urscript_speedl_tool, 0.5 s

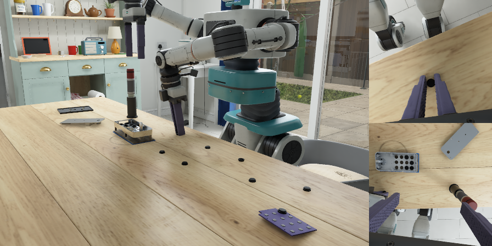R -187 81 1314, 0 100 0, -45 0 89, 128. L -16 338 1165, 16 98 6, 37 0 -93, 17. Base. Camera 1112, 0 26 97, 100 0 0

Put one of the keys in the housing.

speedl(in_tool([0.001, 0.008, -0.022, 0.30, -0.27, 0.12]), a=5) # right
rq_move(73) # right
speedl(in_tool([0.009, -0.010, -0.087, 0.25, -0.14, 0.04]), a=5) # left
rq_move(233) # left
set_base([0.000, 0.000, 0.000])
